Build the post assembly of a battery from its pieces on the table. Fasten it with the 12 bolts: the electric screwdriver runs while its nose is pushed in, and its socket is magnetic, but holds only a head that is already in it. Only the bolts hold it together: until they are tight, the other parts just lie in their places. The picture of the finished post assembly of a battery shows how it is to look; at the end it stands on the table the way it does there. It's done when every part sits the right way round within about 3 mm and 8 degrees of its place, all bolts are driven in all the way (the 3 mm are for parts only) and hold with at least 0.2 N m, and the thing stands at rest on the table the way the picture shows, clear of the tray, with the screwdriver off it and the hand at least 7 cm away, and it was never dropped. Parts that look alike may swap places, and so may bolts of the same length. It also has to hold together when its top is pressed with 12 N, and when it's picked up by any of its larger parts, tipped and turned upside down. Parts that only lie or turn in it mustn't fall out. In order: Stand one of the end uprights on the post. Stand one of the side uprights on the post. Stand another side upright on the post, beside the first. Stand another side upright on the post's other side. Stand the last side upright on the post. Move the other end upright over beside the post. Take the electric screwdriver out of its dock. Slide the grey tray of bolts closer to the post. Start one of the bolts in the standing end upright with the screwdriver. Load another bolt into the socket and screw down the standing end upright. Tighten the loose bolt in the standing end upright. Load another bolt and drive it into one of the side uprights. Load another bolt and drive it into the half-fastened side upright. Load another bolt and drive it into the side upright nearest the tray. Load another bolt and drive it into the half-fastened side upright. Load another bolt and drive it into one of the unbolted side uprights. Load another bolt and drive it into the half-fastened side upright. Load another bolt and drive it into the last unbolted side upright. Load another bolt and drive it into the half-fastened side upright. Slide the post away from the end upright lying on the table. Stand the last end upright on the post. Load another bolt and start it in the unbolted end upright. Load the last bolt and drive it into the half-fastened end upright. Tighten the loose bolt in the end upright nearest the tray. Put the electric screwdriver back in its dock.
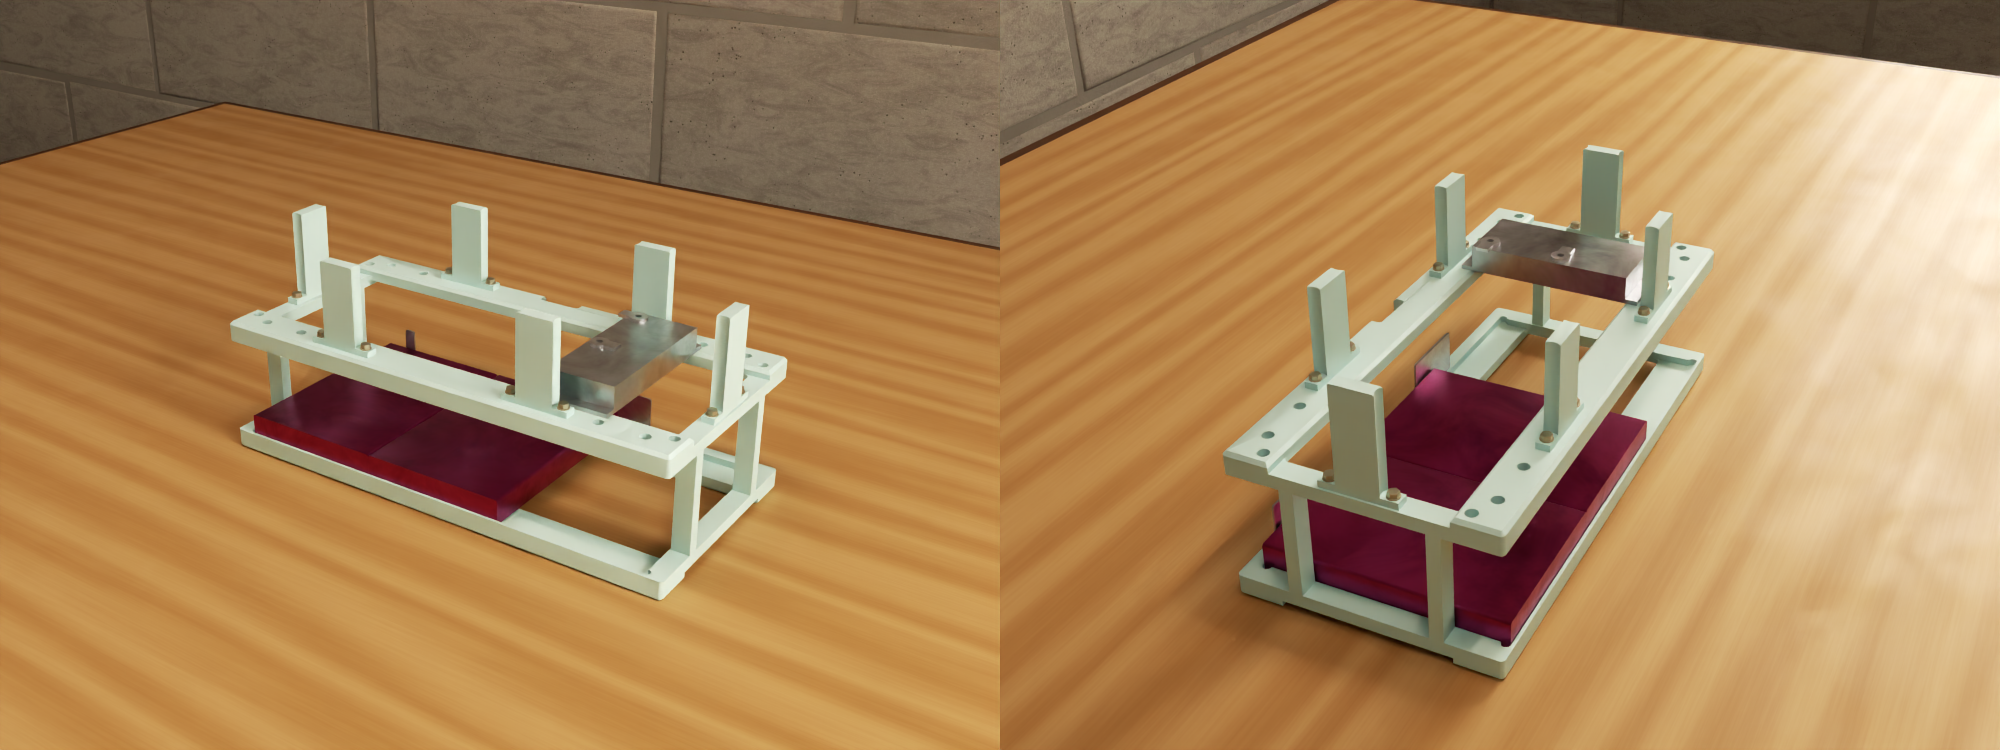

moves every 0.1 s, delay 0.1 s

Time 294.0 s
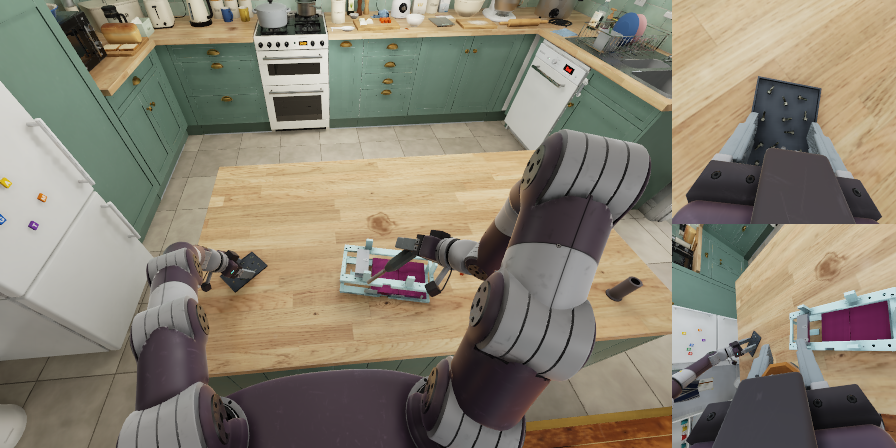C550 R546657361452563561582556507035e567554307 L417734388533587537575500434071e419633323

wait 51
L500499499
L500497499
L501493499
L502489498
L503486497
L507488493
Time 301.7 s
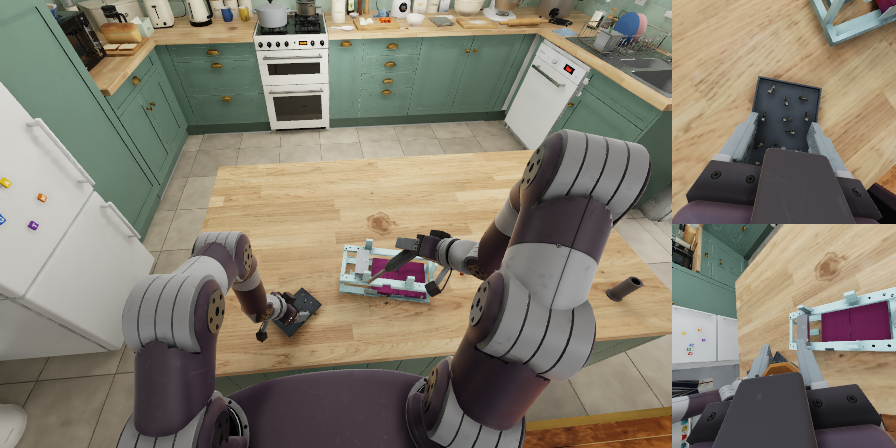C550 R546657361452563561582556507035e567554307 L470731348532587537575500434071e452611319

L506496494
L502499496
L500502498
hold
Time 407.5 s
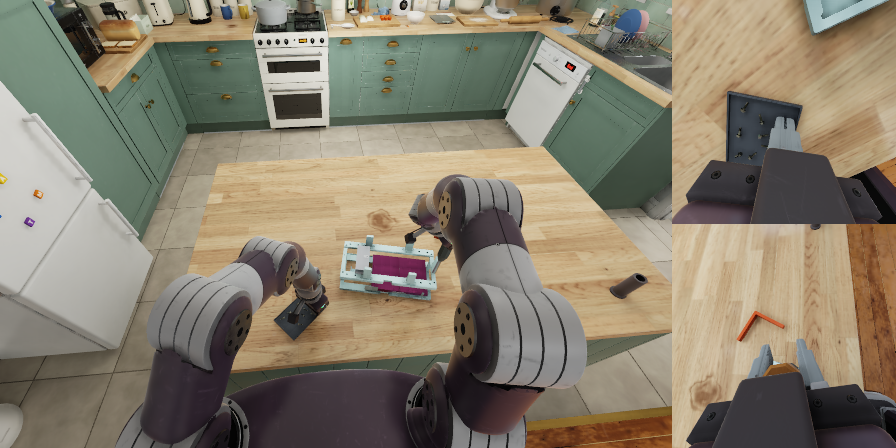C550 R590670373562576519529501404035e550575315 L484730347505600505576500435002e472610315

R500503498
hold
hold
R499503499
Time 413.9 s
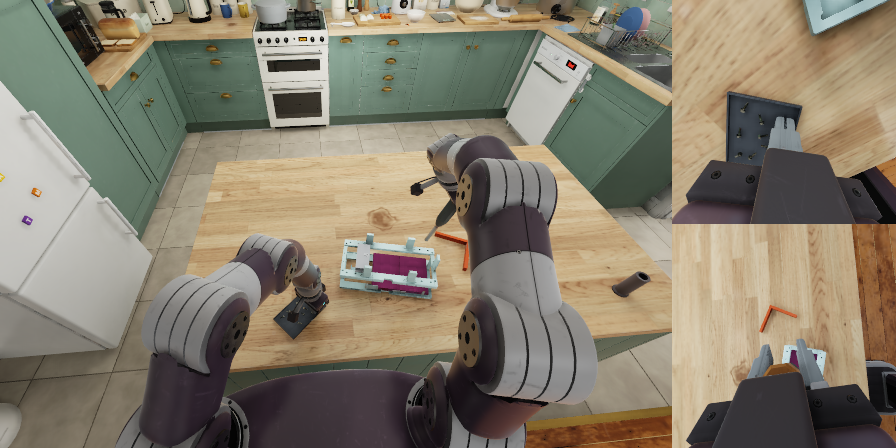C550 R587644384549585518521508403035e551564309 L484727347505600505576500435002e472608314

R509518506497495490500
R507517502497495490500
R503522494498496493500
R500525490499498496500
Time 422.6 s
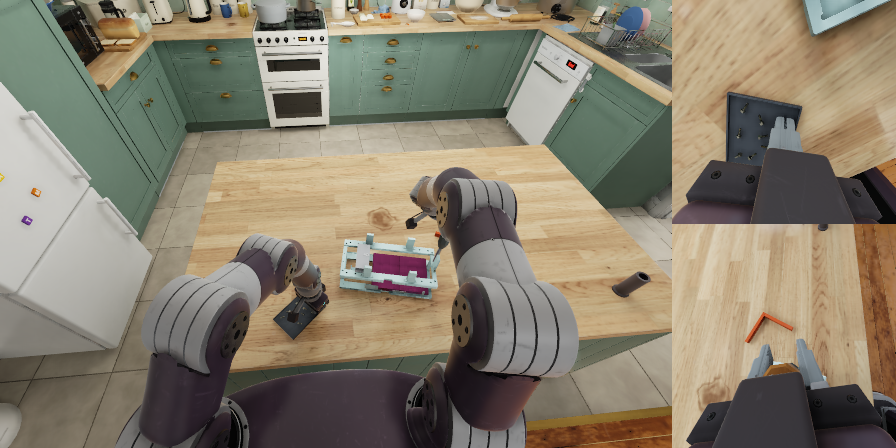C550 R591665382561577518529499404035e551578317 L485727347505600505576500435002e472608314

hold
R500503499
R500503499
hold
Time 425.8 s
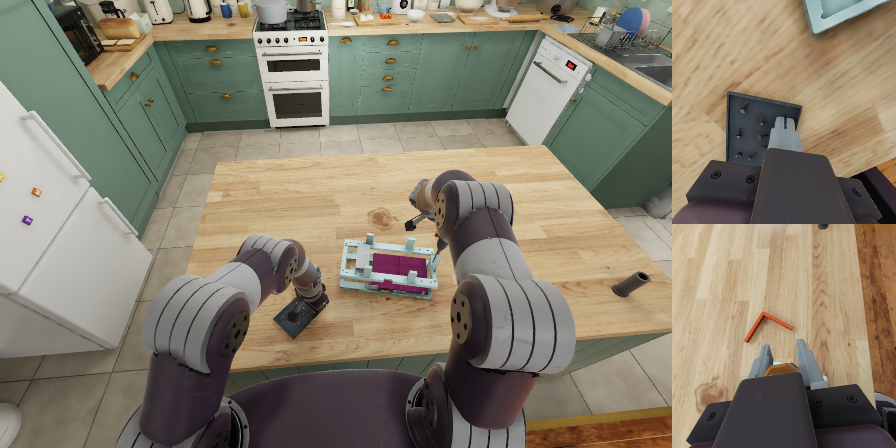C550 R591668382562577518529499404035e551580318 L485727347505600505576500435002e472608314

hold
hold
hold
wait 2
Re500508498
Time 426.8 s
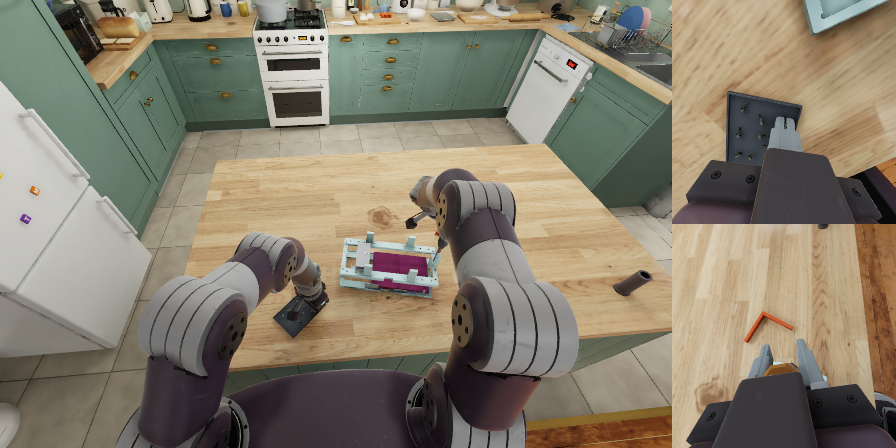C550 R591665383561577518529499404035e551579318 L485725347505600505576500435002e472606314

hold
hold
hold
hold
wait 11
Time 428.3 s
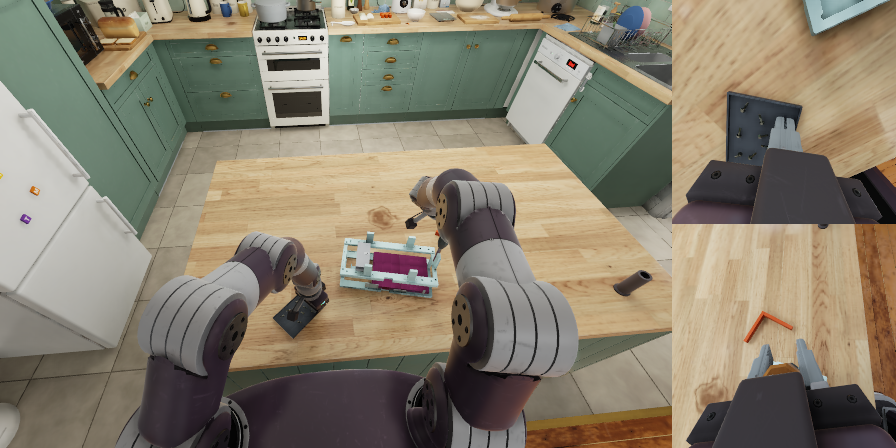C550 R591666383561577518529499404035e551579318 L485725347505600505576500435002e472606314

hold
hold
hold
hold
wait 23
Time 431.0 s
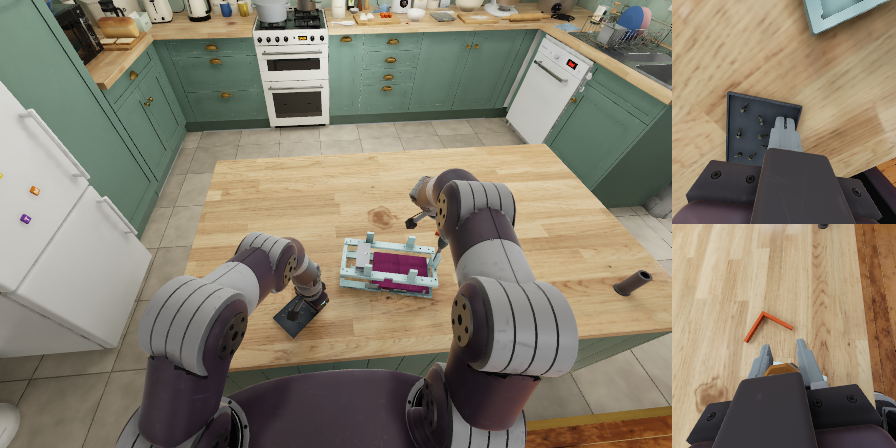C550 R591666383561577518529499404035e551579318 L485725347505600505576500435002e472606314

hold
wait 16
R500498499 L500494499500499500500
R500491500 L500488499500497499500
R500480505 L500486499497487497500
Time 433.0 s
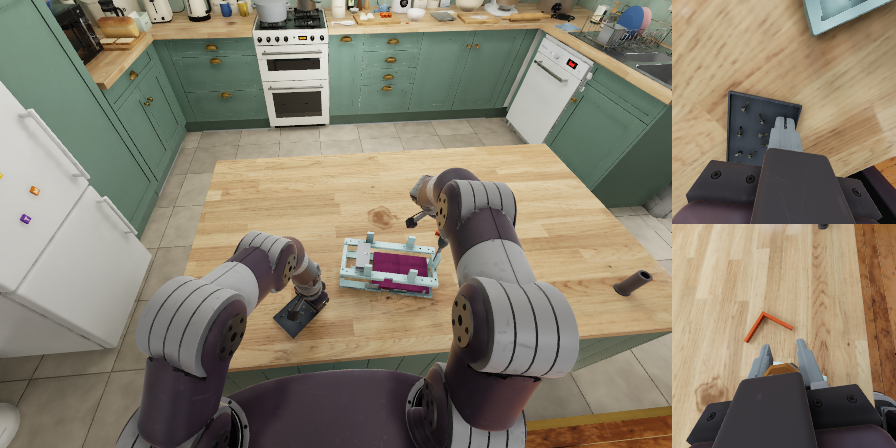C550 R591665382561577517529498404035e551578317 L485724347505600505577500436002e472605313

R498466512501499501500 L500488498494474495500
R487467513502493504500 L500493498493465494500
R474475511503485507500 L500498498492461492500
R465482508505480508500 L501499499490460491500
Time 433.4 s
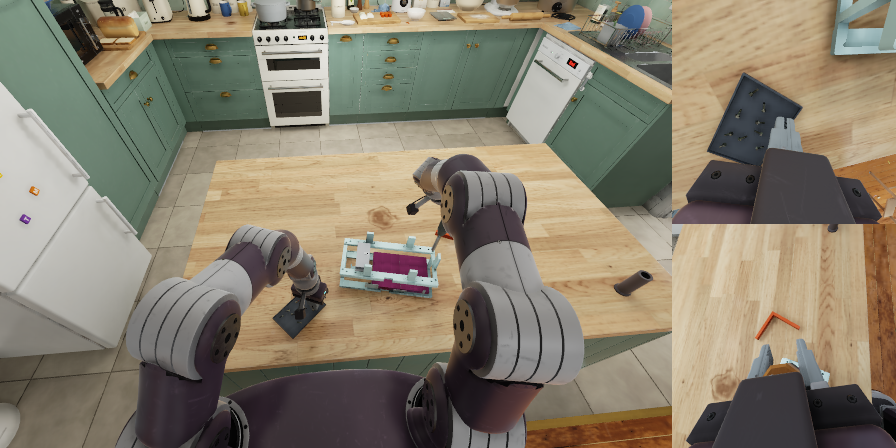C550 R588654387556579523536502407035e550573315 L485720346511599500596490473002e470601313

R461485506506479509500 L501499499490461491500
R458488504506477510500 L501499499489462491500
R456489500506476509500 L502499499489462490500
R454492493506476509500 L502499500488463489500
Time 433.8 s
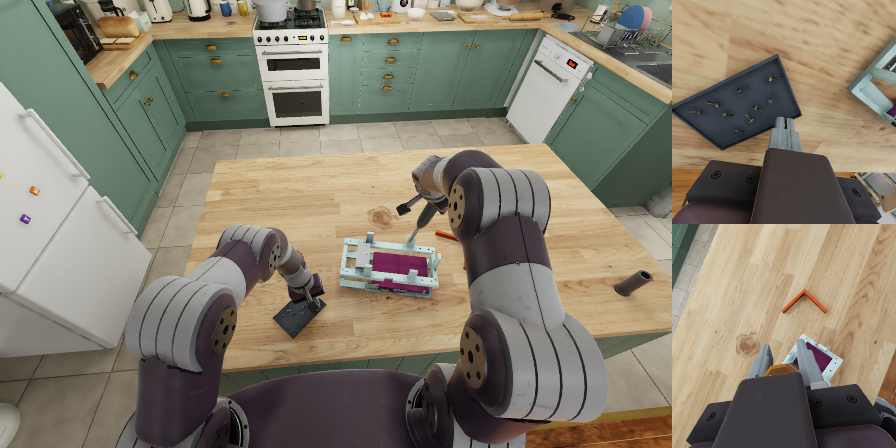C550 R571649390534582545563515424035e548564306 L486720346526597495591478534002e465603316

R454495486505477508500 L502498500488464489500
R453497483506477507500 L502498500487464489500
R452498482507477507500 L502498500486465489500
R451498481508477507500 L502498500485466488500
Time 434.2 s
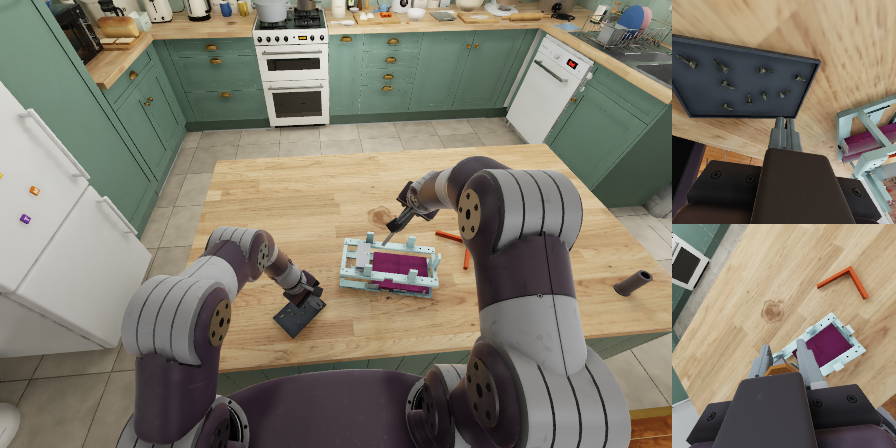C550 R551647385507580560582529451035e547557297 L488719347543590496555477580002e460605317

R451500480508478507500 L502498501485467487500
R455512478506479507500 L502498501486469487500
R462523475504481507500 L501498501487473488500
R470531474502484507500 L501498499490480491500
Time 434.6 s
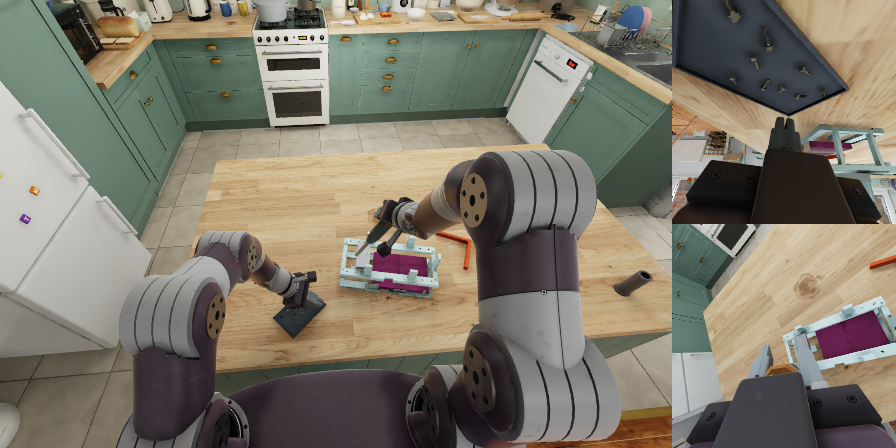C550 R533650377480572566589541482035e546551296 L489718348560580502507492599002e454609318

R476535474501487507500 L501498500494488495500
R479538473501488507500 L501499499497494498500
R479538474501489508500 L500499499499498499500
R480536477501491507500
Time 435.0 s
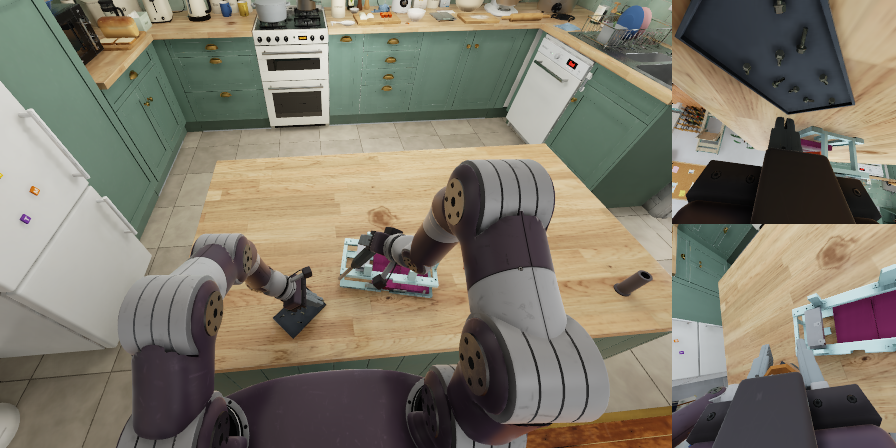C550 R522665366461568563587550500035e546559304 L489718348565576506490501600002e451611318

R482532481501493505500
R486523487500496503500
R490514493
R495507496
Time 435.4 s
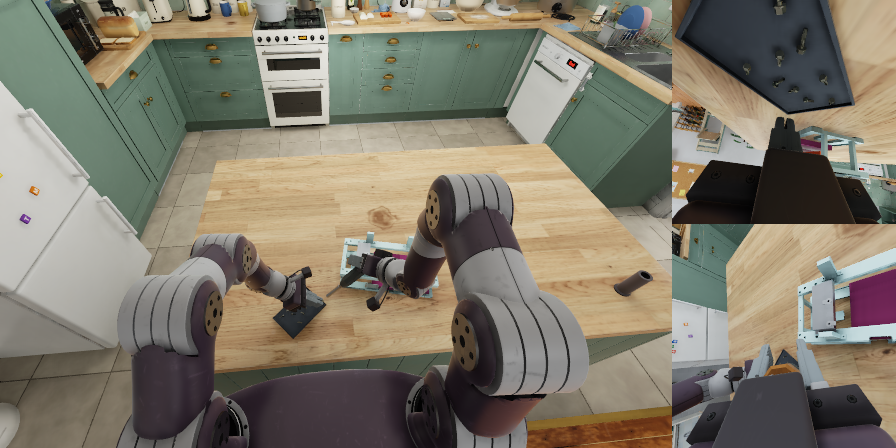C550 R516677360453564560583555507035e545572312 L489718348565576506491501600002e451611318

R498501497500499501500
R499499498
hold
hold
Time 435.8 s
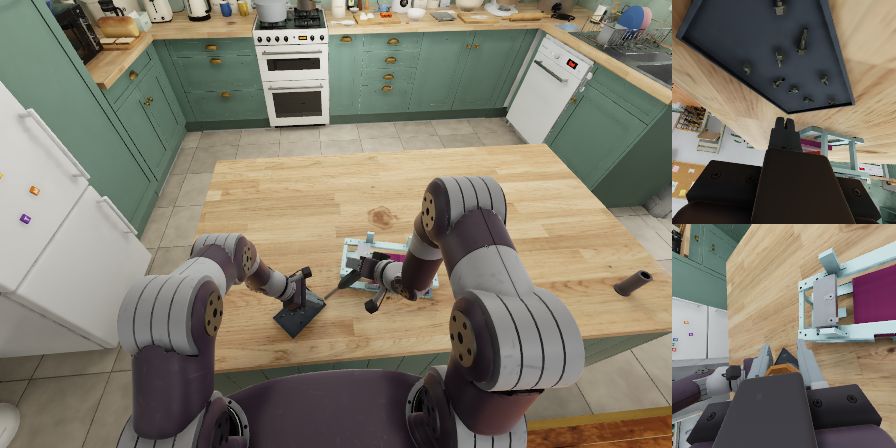C550 R515679360452564559583556508035e544574314 L489718348565576506491501600002e451611318

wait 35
R499500498
R497502497
R496503497
R497502497
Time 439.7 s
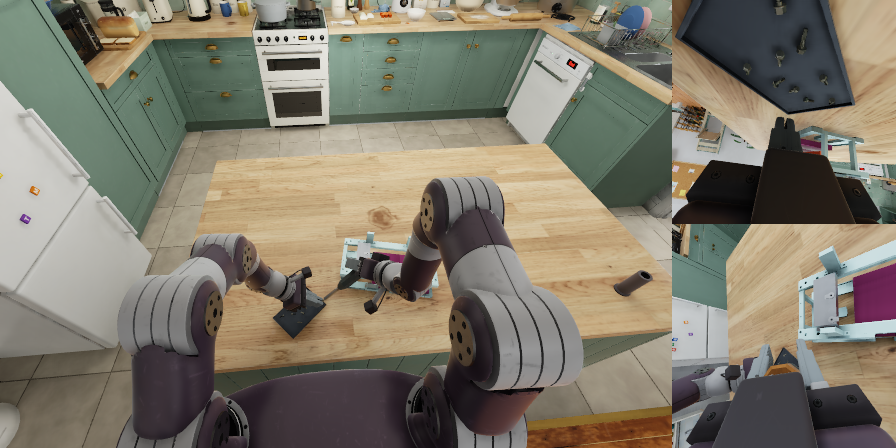C550 R514680360452564559583556508035e543574314 L489718348565576506491501600002e451611318

R498501498
R499500498
R499500498
hold
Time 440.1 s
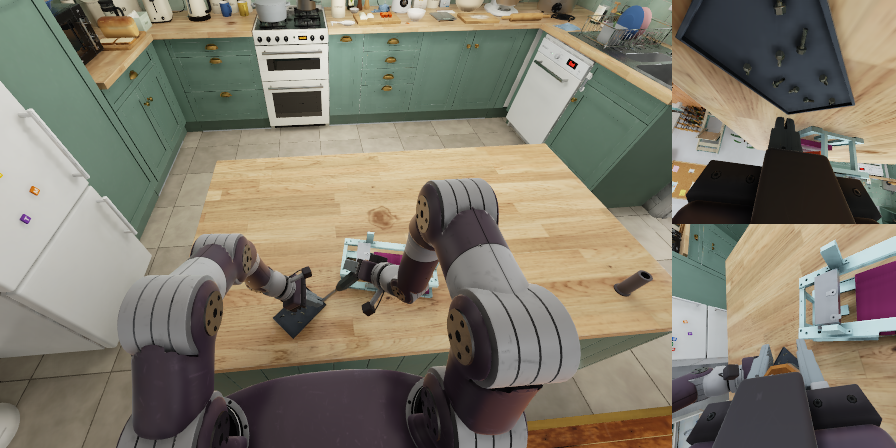C550 R513681359452564559583556508035e542575314 L489718348565576506491501600002e451611318

R500499499
hold
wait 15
R499499499
R498500499
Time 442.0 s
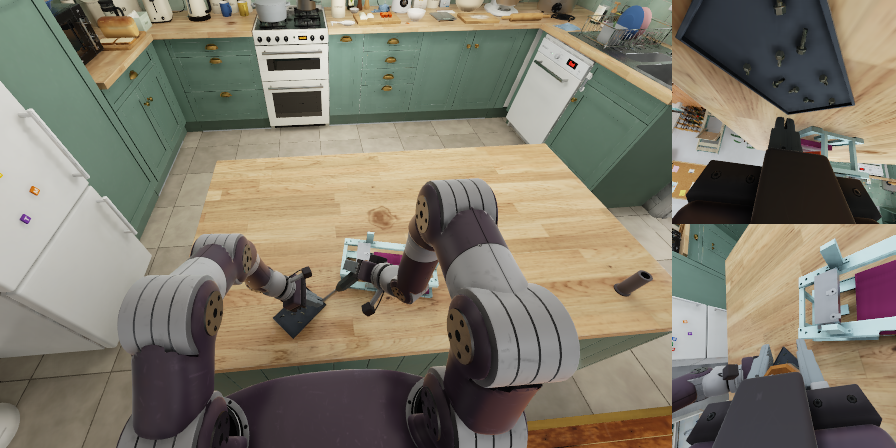C550 R513681359452564559583556508035e542576315 L489718348565576506491501600002e451611318

R498501498 L500498499
R497503498
R497503498
R497503499
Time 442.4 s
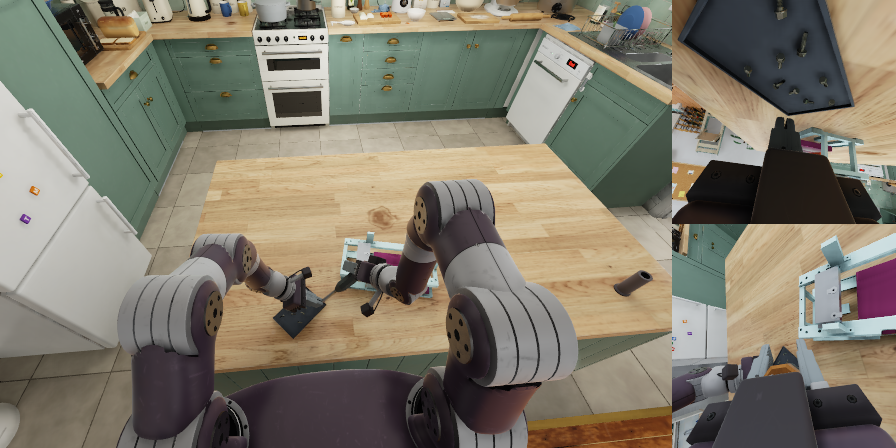C550 R512682359451564559583556508035e542576315 L488719348564576505491501600002e451611318

hold
hold
hold
R500498499
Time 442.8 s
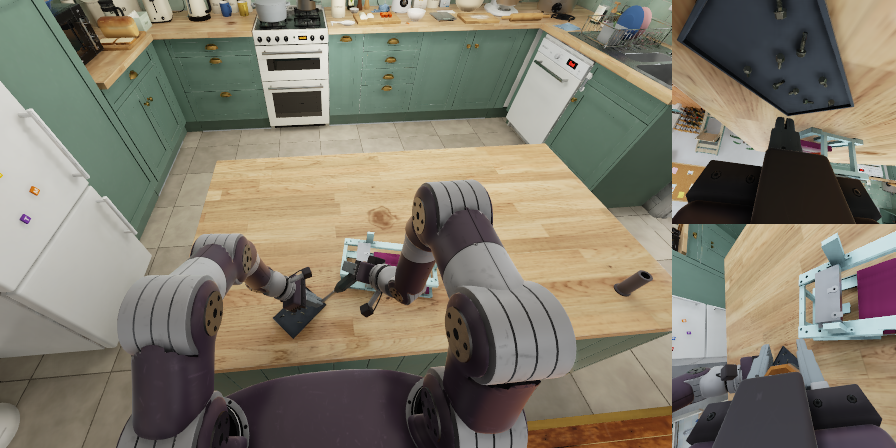C550 R512683359451564559583555508035e542577315 L489719348564576506491501600001e451611318

R501497499500501501500
R500497499
R500497499
hold
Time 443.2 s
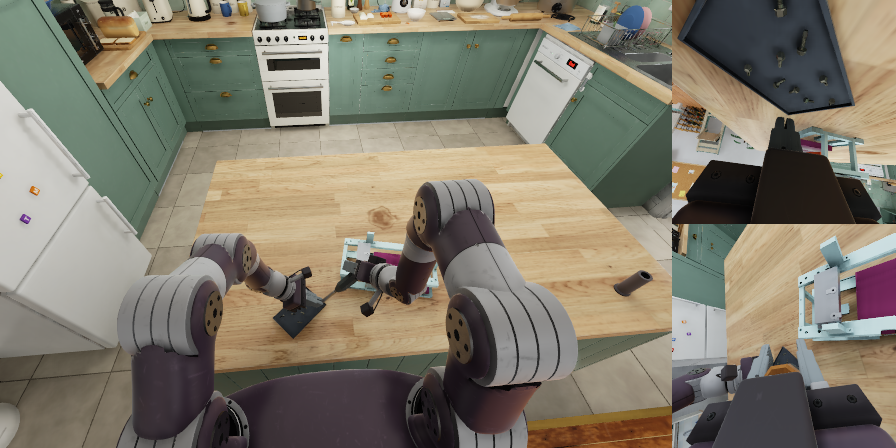C550 R513682359452564559583555507035e542576315 L489718348565576505491501600002e451610318

hold
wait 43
L500500499500500500514
L500500499500500500506
hold
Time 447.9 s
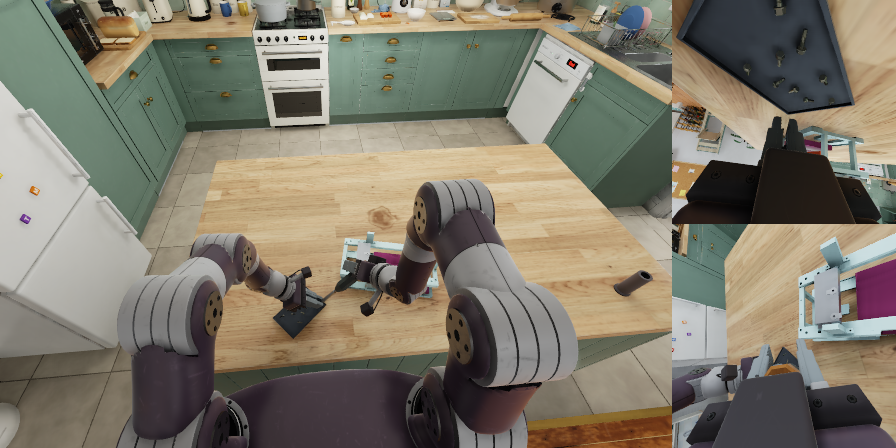C550 R512682359452564559583556507035e542576315 L489718348565576505491501600011e451611318

hold
R500499498
hold
R501498498
R503493499
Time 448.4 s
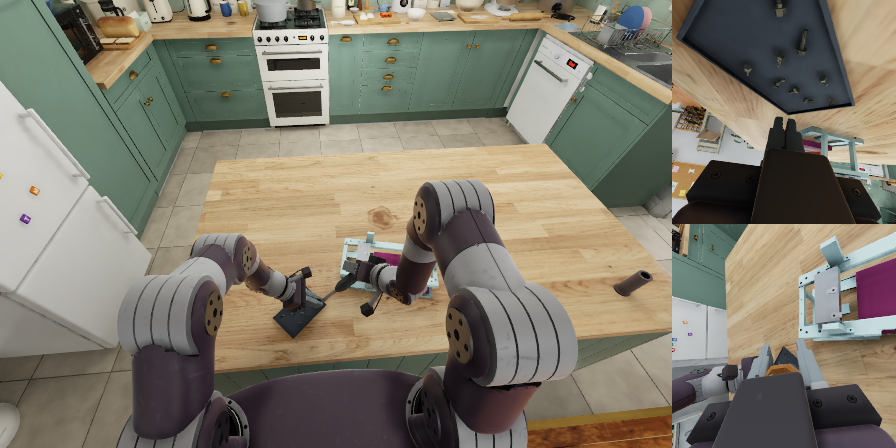C550 R513682359452564560583556507035e542576315 L489718348565576505491501600006e451611318

R506486500501499500500
R507475503505494498500
R506465506510488495500 L500499499501501500500
R502460509515484493500 L500499499503505501500
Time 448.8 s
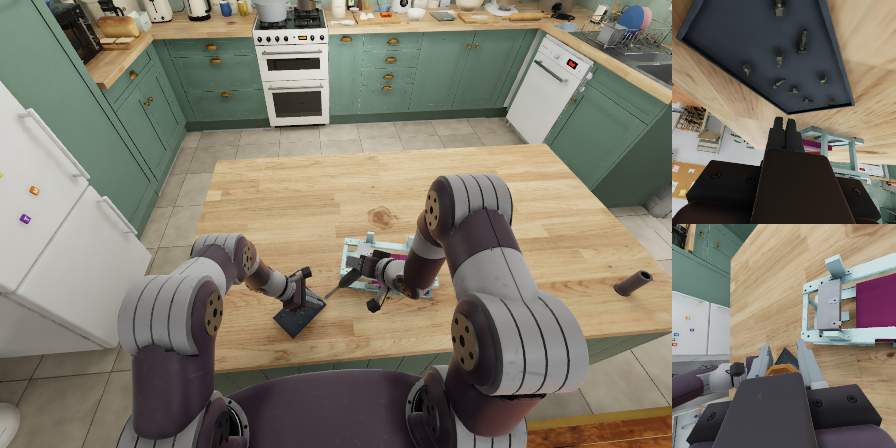C550 R515674360449562559583553515035e545572312 L489718348565576505491501600006e451611318

R497459510517481492500 L499500498506510503500
R494459511518480492500 L498501498511518505500
R494459511518481492500 L498501498516526506500
R495459511517482492500 L497500498519532507500
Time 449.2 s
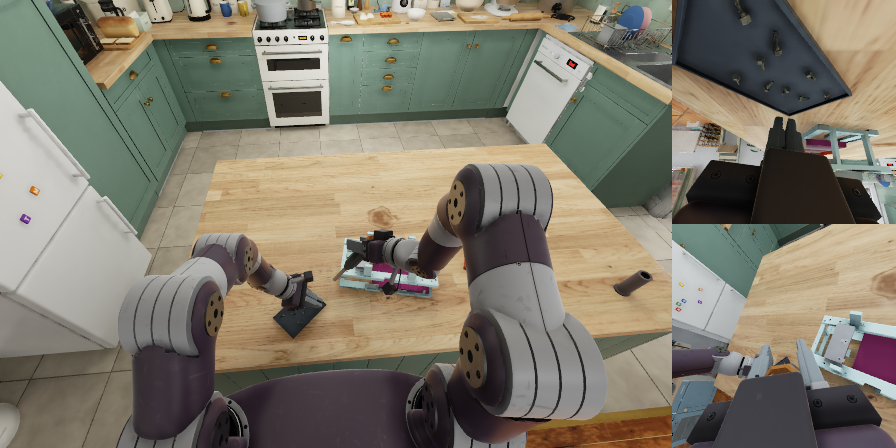C550 R514657365440554559580535549035e548562306 L488719347562579502512488599006e452610318

R496460510516483492500 L496500498520535508500
R496459510515484491500 L496501497519537508500
R495459511514485490500 L497502497518537508500
R494459515514485490500 L497501498518538507500
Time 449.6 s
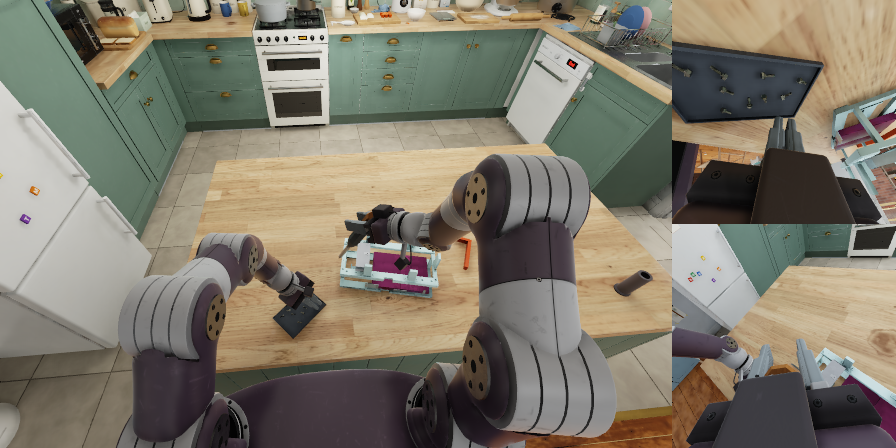C550 R512640370433550554567510573035e549555300 L487720347552586495562467571006e454609317

R493464520512485490500 L496501498517538506500
R490478530508487490500 L496501498516539506500
R487492540505489490500 L496501499515539506500
R487502542502492491500 L496501499514539505500
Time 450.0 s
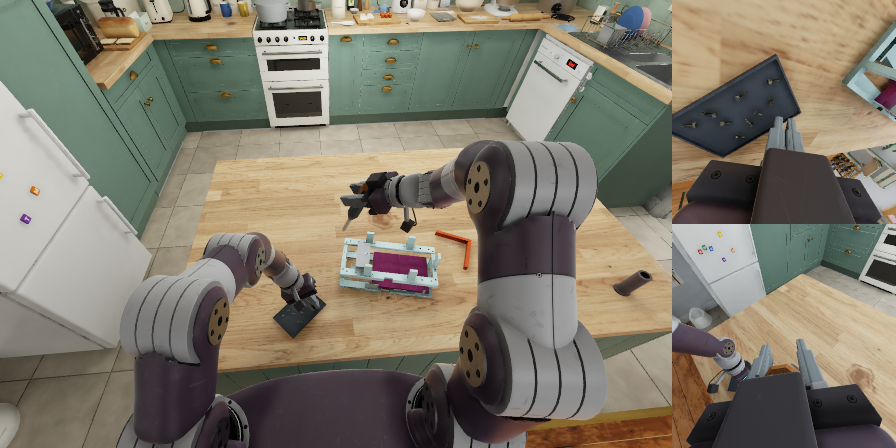C550 R507629384430555546548488587035e547553304 L485721346538592491592463507006e459608316

R489508537499496491500 L496501499513540505500
R492515524495500493500 L496500498513540504500e507501494
R496522513492502495500 L496500497512541504500
R497526506491504496500 L496500497512541504500
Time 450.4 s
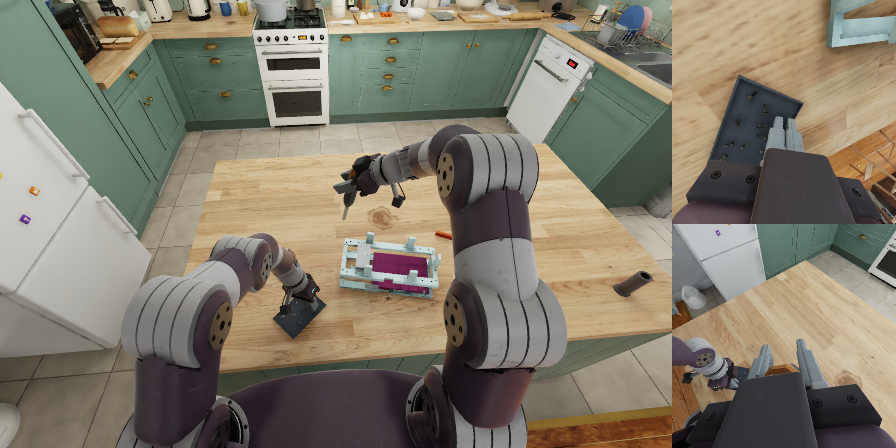C550 R504635395434564540543488590035e545558313 L483722345528596490583471453006e461609314

R498528505491505495500 L497501498511541504500
R497527506491506495500 L496500499510542504500
R497527504491506496500 L496500499509542503500
R497529496493505497500 L496501499508542503500
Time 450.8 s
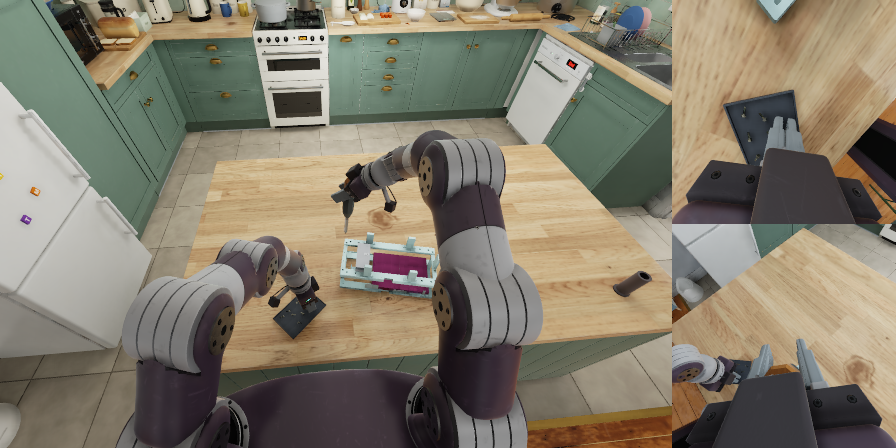C550 R502648398442574534549498587035e542564321 L481723346517598492539486409006e464608312

R497530488496503498500 L497501499508542503500
R498522488498502499500 L497500499507540503500
R500513492 L497499499506535503500
R500506496 L498499498504525502500
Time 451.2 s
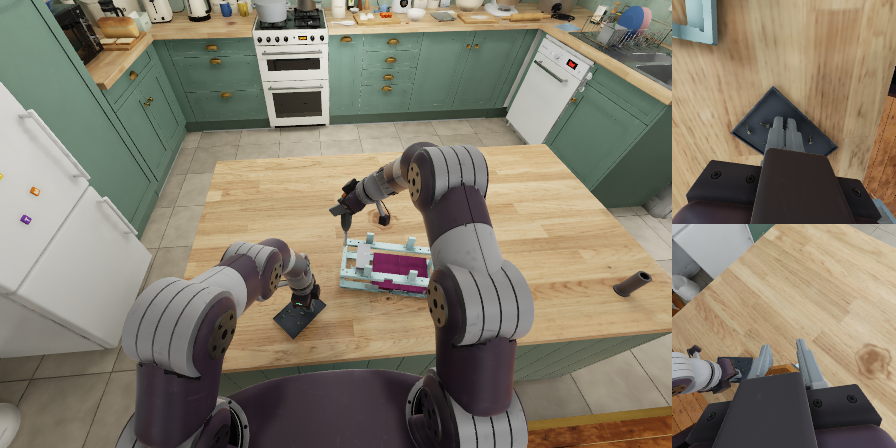C550 R501659395445577533553502585035e540569324 L480723346508600495479497402006e466608310

L499499499502516501500
R500499498
L500499499501502500500
hold
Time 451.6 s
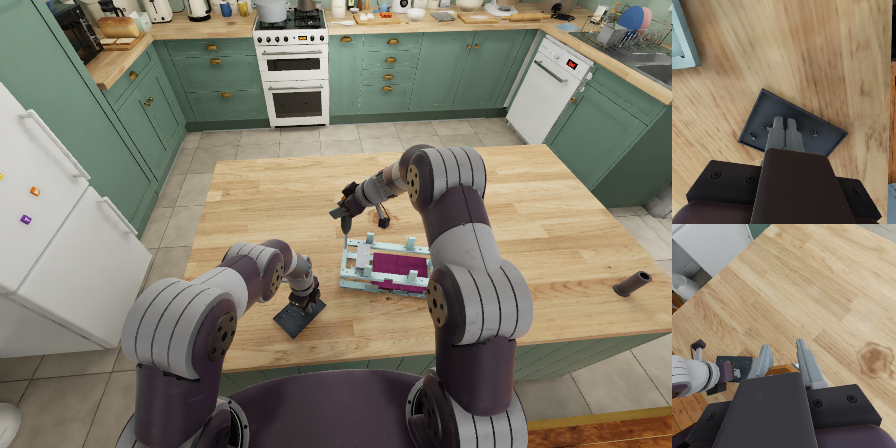C550 R502661395445577532553502585035e540570324 L480723346506600496460499409006e467608310

hold
hold
L499500499
hold
